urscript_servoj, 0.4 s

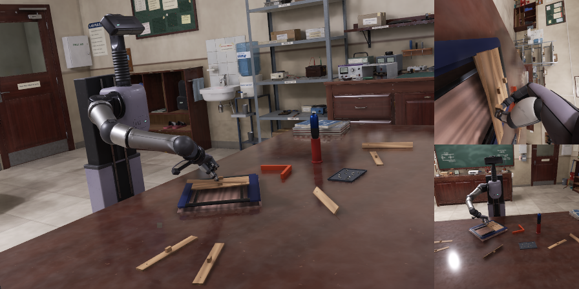R joints 74 37 96 54 -47 -69 -129, 599 -110 70, 42 33 -84, -53 85 7, 0, tips 14 31 104, 15 46 105, 6 37 53, -8 36 47. Torso joints 726. Base. Camera 1626 -1365 526, -61 76 -20, 79 60 -11
servoj([1.2904, 0.6400, 1.6807, 0.9499, -0.8180, -1.2040, -2.2592])
rq_move(255)
set_thumb([0.014, 0.031, 0.104])
set_index([0.015, 0.046, 0.105])
set_middle([0.006, 0.037, 0.053])
set_ring([-0.008, 0.036, 0.047])
set_torso([0.726])
set_base([0.000, 0.000, 0.0000])

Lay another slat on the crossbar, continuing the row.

servoj([1.2633, 0.6236, 1.6876, 0.9164, -0.8059, -1.2053, -2.3168])
rq_move(254)
set_thumb([0.015, 0.041, 0.101])
set_index([0.015, 0.036, 0.102])
